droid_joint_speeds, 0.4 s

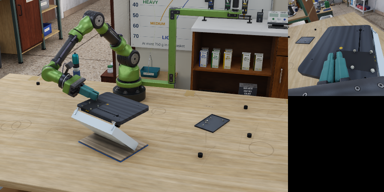R joints 26 38 -1 92 24 115 7, 437 -9 192, 9 94 -33, 100 -10 0, 6. Camera 1824 575 840, -88 -24 -40, -26 97 -1

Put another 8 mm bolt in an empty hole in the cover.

[0.00, -0.04, 0.00, 0.04, 0.00, -0.01, 0.00, 1.00]
